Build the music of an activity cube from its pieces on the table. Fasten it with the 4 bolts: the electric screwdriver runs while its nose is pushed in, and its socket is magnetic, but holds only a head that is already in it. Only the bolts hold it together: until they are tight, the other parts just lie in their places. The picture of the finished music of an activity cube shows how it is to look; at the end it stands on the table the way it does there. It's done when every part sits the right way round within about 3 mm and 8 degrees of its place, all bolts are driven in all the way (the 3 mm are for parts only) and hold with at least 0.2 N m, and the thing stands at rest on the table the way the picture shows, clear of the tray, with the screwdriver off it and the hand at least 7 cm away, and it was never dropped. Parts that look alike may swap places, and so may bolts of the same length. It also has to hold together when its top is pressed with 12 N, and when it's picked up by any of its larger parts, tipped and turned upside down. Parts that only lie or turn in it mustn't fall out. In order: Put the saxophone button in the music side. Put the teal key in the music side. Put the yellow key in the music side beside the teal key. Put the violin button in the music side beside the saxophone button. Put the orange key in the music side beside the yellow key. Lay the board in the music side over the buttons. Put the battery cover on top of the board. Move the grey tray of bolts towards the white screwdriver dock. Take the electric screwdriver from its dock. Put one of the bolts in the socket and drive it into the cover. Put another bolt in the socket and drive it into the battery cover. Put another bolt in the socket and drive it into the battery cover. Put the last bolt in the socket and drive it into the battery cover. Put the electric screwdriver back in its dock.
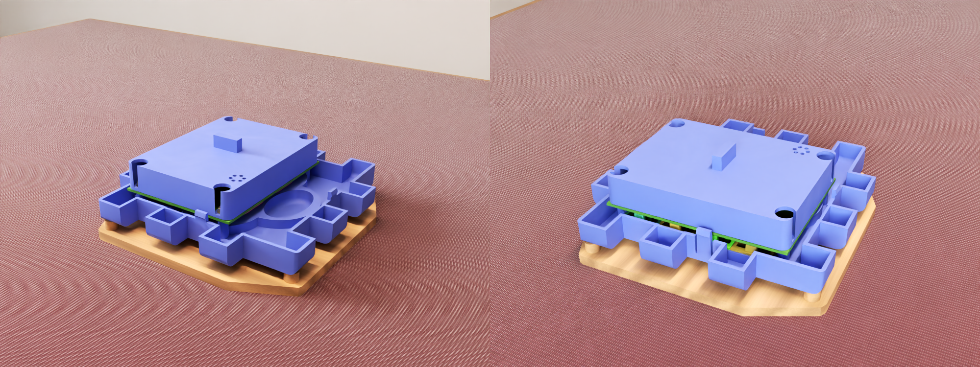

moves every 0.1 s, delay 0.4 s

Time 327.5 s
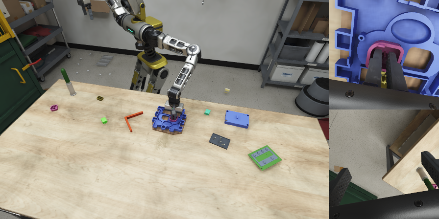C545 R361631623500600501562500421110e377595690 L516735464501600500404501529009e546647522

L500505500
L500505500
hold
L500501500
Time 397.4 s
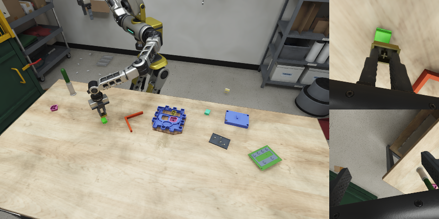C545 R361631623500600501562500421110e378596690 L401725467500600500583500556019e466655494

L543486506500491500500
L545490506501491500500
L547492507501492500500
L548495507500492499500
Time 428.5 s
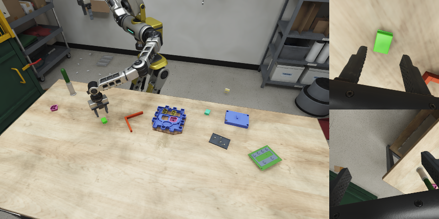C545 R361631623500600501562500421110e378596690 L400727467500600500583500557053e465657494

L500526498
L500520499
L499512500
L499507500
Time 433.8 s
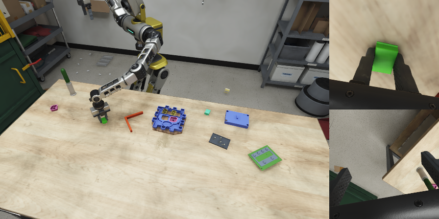C545 R361631623501600500561500421110e378596690 L399742466500600499584501555029e461664497

R498503508493515493500e503512515
R498504508492517491500
R498504508491519490500e503517518
R499505507490521487500
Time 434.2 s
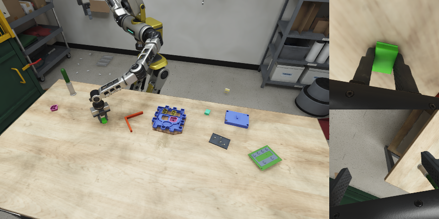C545 R360631626506600493549491413110e378600695 L399742466500600499584501555029e461665497

R499506506490522485500e501522519
R499507504490522482500
R501506501490522480500e499528516
R501507498490521477500 Le499497499
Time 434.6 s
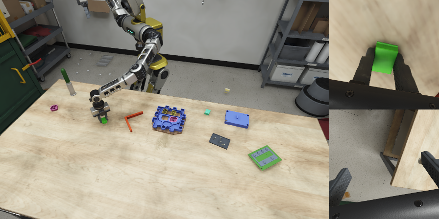C545 R360633629517596476519473406110e379607703 L399742466500600499584501555029e461665497

R502506495490520474500e495533512
R504505492491519471500
R506504487493516469500e489536504
R507503483495513466500e486536499
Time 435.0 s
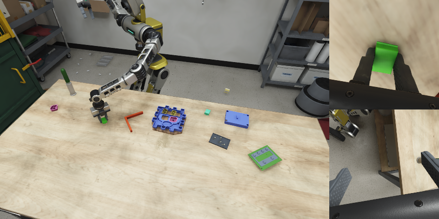C545 R360636629533582454477459411110e378620710 L399742466500600498584501555029e461664497

R507501480498510465500e483535494 L500500500
R507499476500508464500
R506499473503506464500e480531486
R505500470506504464500e479529481
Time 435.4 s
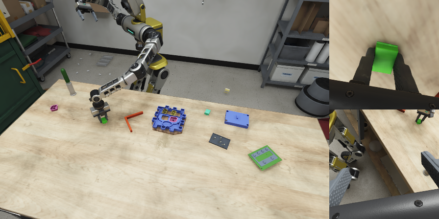C545 R362638624552556435439471426110e374636712 L399742466500600499584501555029e461664497

R502503467508503465500e480522479 Le500502500
R500506464511503467500e481516479
R498507459514503465500e480514476
R497511459516503468500e482508476
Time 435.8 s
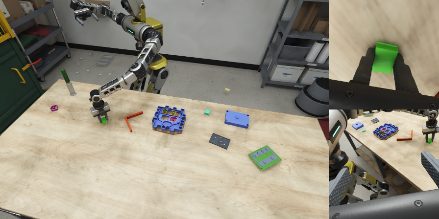C545 R365637613568526432427513432110e365650706 L399742466500600499583501555029e460663497

R498517460518503471500e485507478
R500520460519503473500e486505477
R501524460520503474500e487502477
R502527462521503476500e488500477
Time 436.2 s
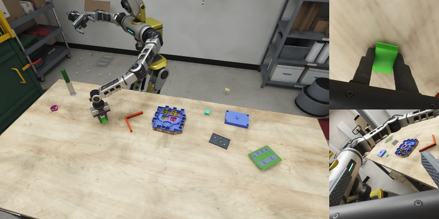C545 R365640598573506432440553440110e359655698 L399742466500600498584501555029e461664497

R504528464522503479500e489499477
R506529466522503481500e490496478
R506531469522503483500e490495478
R506532473522503485500e492493479
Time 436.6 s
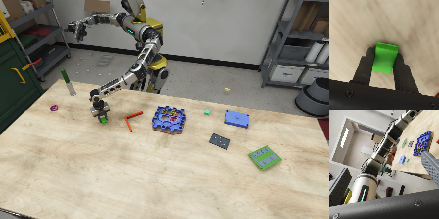C545 R365649581571497430467587463110e352657688 L399742466500600499584501555029e461664497

R506532476521504487500
R506532480520504489500e494491482
R505532483519504491500
R502528486518504493500e496490485
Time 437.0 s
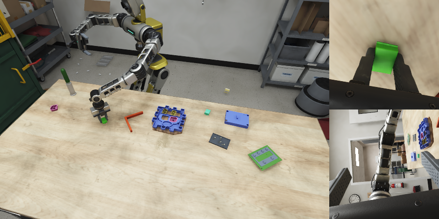C545 R368664565568503427496600500110e347655675 L399742466500600499584501555029e461664497

R502526489516504494500
R501524492514505495500e497490488
R500522494513505496500
R499518495511504497500
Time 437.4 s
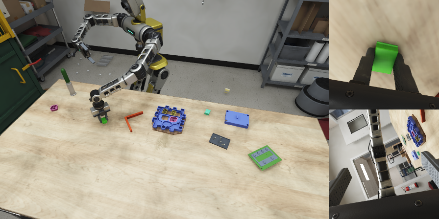C545 R370676557566513426510596525110e345653669 L399742466500600499584501555029e461664497

R499515497509503498500e499493492
R499512498507502499500
R499509499504502499500
R499506499502501500500
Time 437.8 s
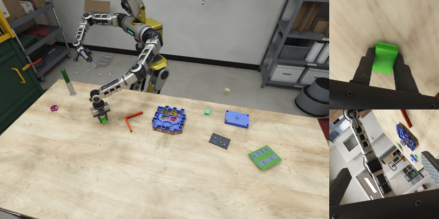C545 R371686554562524425519588544110e344649663 L399742466500600499584501555029e461665496

hold
hold
hold
hold
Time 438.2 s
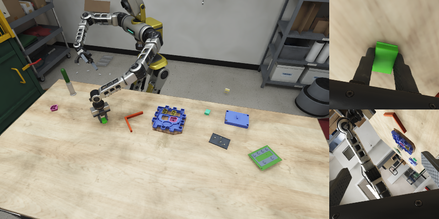C545 R370691553560529426523583551110e343647661 L399742466500600499584501555029e461664497

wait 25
R500500500500500500460
R501501499500500500460 L500499500
R502503497500500500460 L500498500
R505508494501500500460 L500494499
R507513490501501499460 L500489499
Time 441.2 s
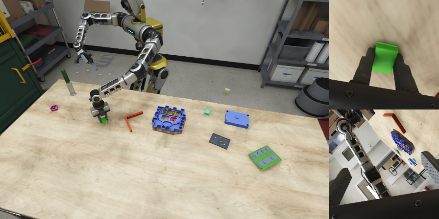C545 R370691553560530426522583551105e343647660 L399742466500600499584501555029e461664497

R509515487500501499477 L500484501501500501500
R511516484 L501479505503499502500
R511516484 L499476510507497505500
R511514486 L497477515511495508500
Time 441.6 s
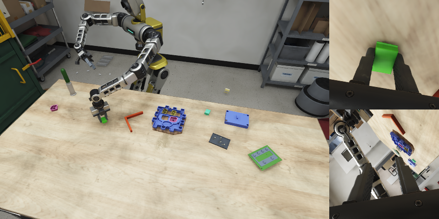C545 R372694551560530426522582552025e343648659 L399740466500600498584501555029e461663497

R509510489 L496481522516494511500
R507507492 L495484529521493514500
R504504496 L494487533524492515500
L493488535524491515500
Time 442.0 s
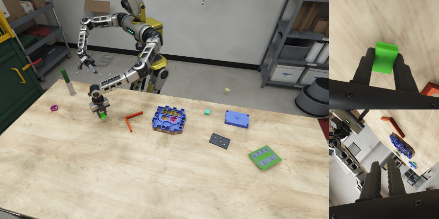C545 R377701544560530426523582552012e343655650 L398730470492599508581502559029e467659494

L493488538525492514500
L494487540526493513500
L494487541526493513500
L493488541526494513500
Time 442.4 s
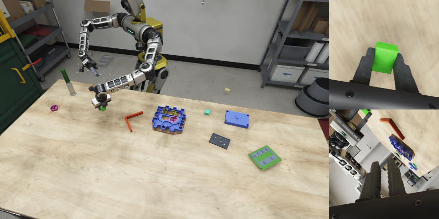C545 R379703542560529426523582552012e344657648 L396724484469588537573497568029e478662492

L493488541526495512500
L494488540527496511500
L494488539527497511500e507521508
L493489537528498511500
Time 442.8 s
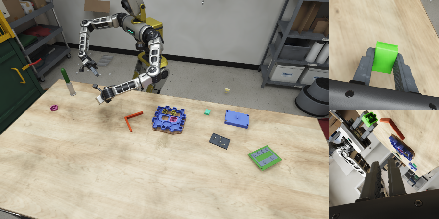C545 R379703542560530426523582552012e344657648 L393719499451564559568486572029e485667493

L493489534528498510500
L493488531528499510500
L494488527526500510500
L493490522524501509500
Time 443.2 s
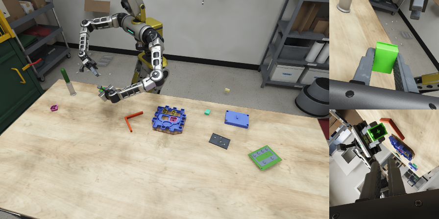C545 R379703542560530426523583551012e344657648 L390713517439527575568469566029e490676496

L494492517519501507500
L496495512512501505500
L498497506507501503500
hold
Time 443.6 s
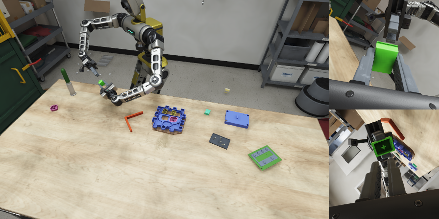C545 R379703542560530426523582552012e344657648 L388708529438487577573455551029e488689503

hold
hold
hold
hold
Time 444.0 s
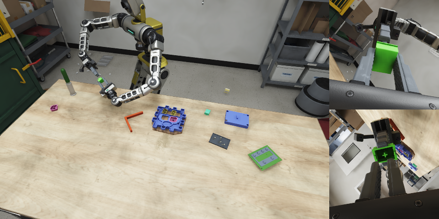C545 R379703542560530426523582552012e344657648 L386706534440469574577452542029e484696508

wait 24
R502501497
R504502495
R507503492501499500500e501498489
R509504490
R510504489
R509504490
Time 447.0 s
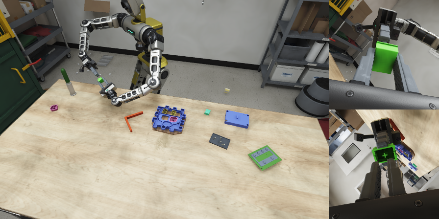C545 R379703541560530426523582551012e344657648 L386706534440470574577452542029e484696508

R506502493500500501500
hold
R501500500
R500500500
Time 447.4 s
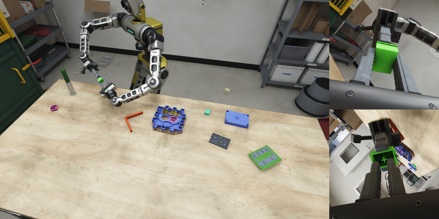C545 R383705537561530427523582553012e344657643 L386706534440470574577452542029e484695508

hold
hold
hold
hold
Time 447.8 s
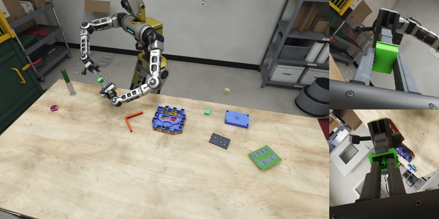C545 R385706536560531427522582553012e345658641 L386706534440470574577452542029e484695508

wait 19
R501500499
R502501498500499500500
R503502497
R503502496
R503502496
R503502496
R503502497
R502501498
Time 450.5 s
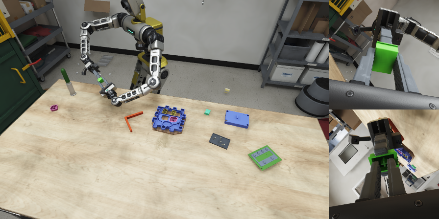C545 R385706535561531427522582553012e345658640 L386706534440470574577452542029e484695508

R502500498
hold
hold
R500500500499500499488
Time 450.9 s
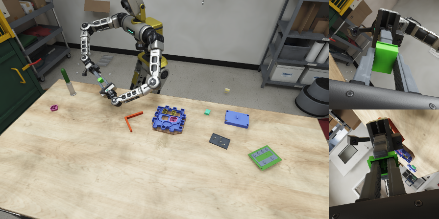C545 R387707533561531427522582553012e346659638 L386706534440470574577452542029e484695508

hold
R500500500500500500500
hold
hold
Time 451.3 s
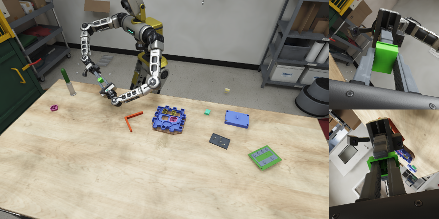C545 R387707533561531427522582553012e346660638 L386706534440470574577452542029e484695508

hold
hold
hold
hold
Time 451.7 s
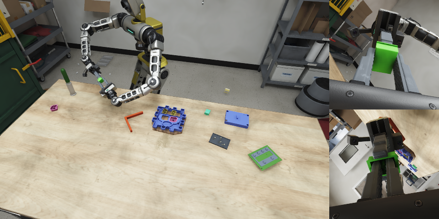C545 R387707533561530427522582552009e346660638 L386706534440469574577452542029e484695508

L500500500500500500518
hold
L501500501
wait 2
L502501497
L505502493
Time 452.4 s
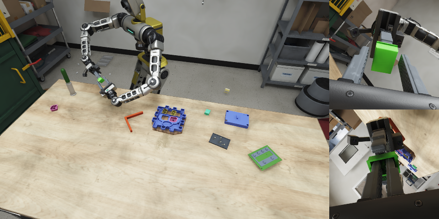C545 R387707533561530427522582552009e346660638 L386706534440469574577452542047e484695508

L510504487
L515507482
L515508483
L511506487
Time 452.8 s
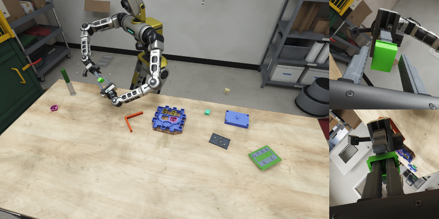C545 R387707533561530427522582552009e346660638 L387707532440470574577452542047e484695508

L506504493
hold
hold
L500500500
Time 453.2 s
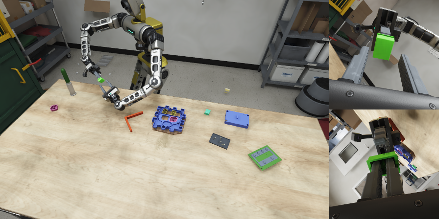C545 R387707533561530427522582552009e346660638 L393709526440470574577452542047e486695508

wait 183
L501500500
L504502497
L508503492
L511497488
L512488486
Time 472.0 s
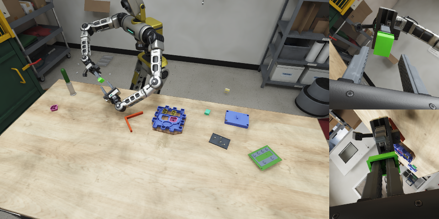C545 R387707533561530427522582552009e346660638 L394710525440469574577452542047e487694508

L510476490498499498500e520482487
L506465496497498495500
L503459499495497489500
L502458499492495484500
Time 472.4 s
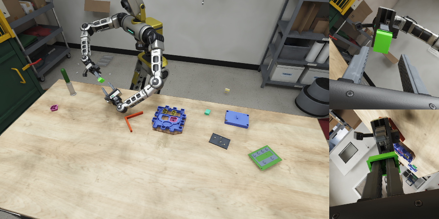C545 R387707533561530427522582552009e346660638 L397709521440469574577452542047e490693506

L503463498489493480500
L504469496488491477500
L506477495488490475500
L507484495488489475500
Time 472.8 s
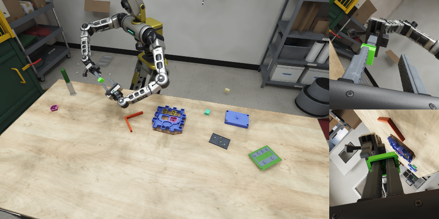C545 R387707533561530427522582552009e346660638 L400694519434482573569446548047e503678499

L507491494488488475500
L508498493488487476500
L509506493488486476500
L510513494487486476500
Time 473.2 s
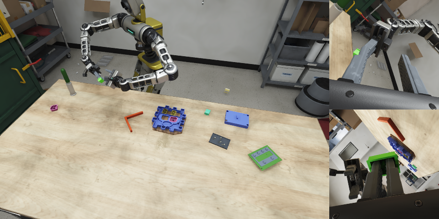C545 R387707533561530427522582552009e346660638 L401683518426515565544438564047e512663497

L510521493487485477500
L511527492487484478500
L511534491486483479500
L511539491485482479500
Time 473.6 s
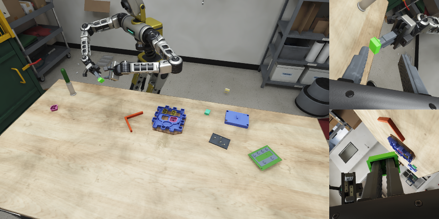C545 R387707533561530427522582552009e346660638 L405682515428553545508442581047e517653497

L511543491486483481500
L511546491487484483500
L510545494489487486500e475512495
L507541496491490490500
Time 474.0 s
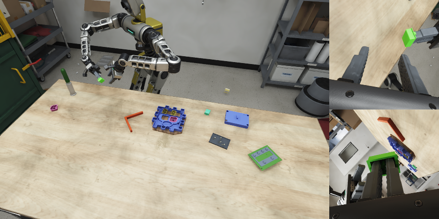C545 R387707533561530427522582552009e346660638 L410693512443581515471463588047e513652496

L505530497493493493500
L504520498496496496500
L502510499
hold
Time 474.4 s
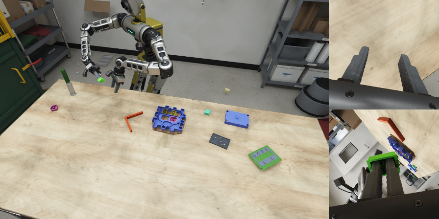C545 R387707533561530427522582552009e346660638 L414712509465593488445491583047e502657493

hold
hold
hold
hold
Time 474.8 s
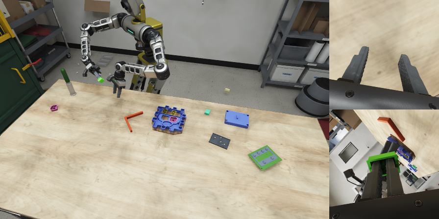C545 R387707533561530427522582552009e346660638 L416722508473594479439500579047e497661493

B500500498
R498500502 L497500501 B500500491
R494500505500502500500 L492500503500502500500 B500500481
R489500509500504500500 L487500506500504500500 B500500470
R488500512500504500500 L484500508500504500500 B500500460
R489500513500504500500 L484499509500504500500 B500500450
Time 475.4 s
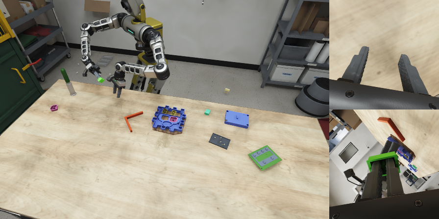C545 R386707534561530426523582552009e346660639 L415722509473594480440500580047e495661492

R489500513500504500500 L485499510500504500500 B500500442
R490500513500504500500 L486500510500504500500 B500500436
R493500512500504500500 L489500509500504500500 B500500430
R495500510500503500500 L491500507499503500500 B500500426
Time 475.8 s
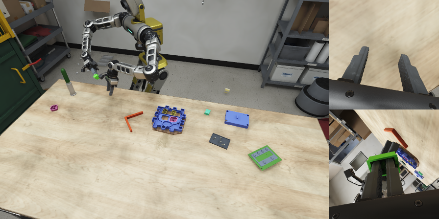C545 R373707548547530417531582547009e349659659 L396722518470594485455500589047e474663490

R496500508500502500500 L493499507499502500500 B500500423
R497500506 L495500506500502500500 B500500421
R499500504500501500500 L497500504 B500500421
B500500423
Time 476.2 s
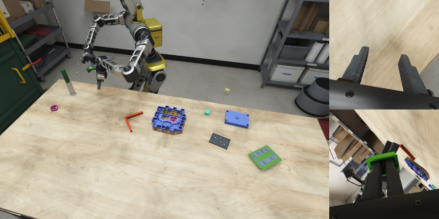C545 R358707574523530408543582538009e362659688 L373722539467594493480500598047e442665492

R500500499 L501500499 B500500427
R501500496500499500500 L502500496500499500500 B500500431
R501500493500498500500 L503500493500498500500 B500500437
R500500491500498500500 L504500491500498500500 B500500444
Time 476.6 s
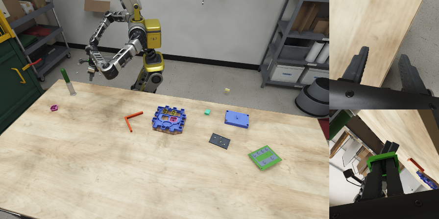C545 R351707598501531405550582527009e377659706 L357722561466594501503500600047e418665499

R500500489500497500500 L504500489500497500500 B500500453
R500500487500497500500 L504500486500497500500 B500500462
R499500484500496500500 L504500484500496500500e509493488 B500500472
R499500483500496500500 L504500483500496500500 B500500483
